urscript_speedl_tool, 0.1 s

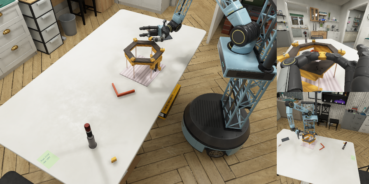R 94 925 1416, -74 0 -67, -67 0 74, 14, tips 0 -22 158, 30 110 168, 0 16 160, -30 110 167. Base. Camera 1154, 0 73 68, 100 0 0

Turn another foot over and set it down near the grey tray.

speedl(in_tool([-0.041, 0.001, 0.000, 0.00, 0.00, 0.00]), a=5)
rq_move(255)
set_thumb([0.000, 0.000, 0.000])
set_index([0.000, 0.000, 0.000])
set_middle([0.000, 0.000, 0.000])
set_ring([0.000, 0.000, 0.000])
set_base([0.000, 0.000, 0.00])
